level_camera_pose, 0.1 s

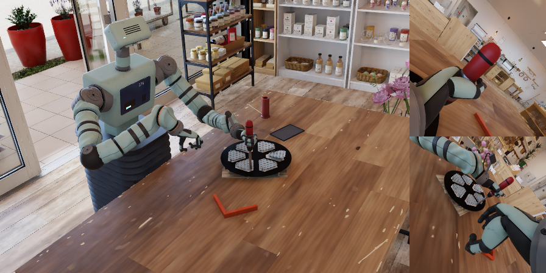R -110 838 1417, 0 100 0, 97 0 23, 18, tips 14 18 91, 14 60 92, 5 36 62. L 109 829 1417, -20 4 -98, -98 -8 20, 0, tips 29 -53 87, 17 -30 59, 5 -29 58. Base. Camera 1007, -3 48 88, 100 7 0
R472709604500600500597500523018t500500500i500500500m500500500 L527707604480504402402492520000t500500500i500500500m500500500 B500500500

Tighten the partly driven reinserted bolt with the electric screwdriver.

R473709604500600500597500523018 Lt499498499i502490488m500490489
